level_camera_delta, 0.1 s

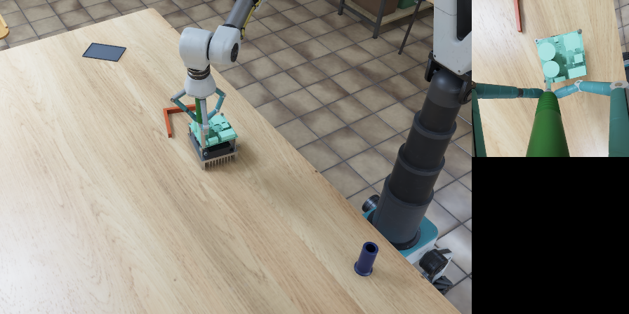R -80 977 1059, 3 100 5, 95 -1 -32, 21, tips 0 -19 165, 13 6 165, -17 7 166. Base. Camera 1141, 1 72 69, 100 -1 0

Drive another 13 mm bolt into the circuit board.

R500499501500500500485t500517491i485492488m522485484 B500500500
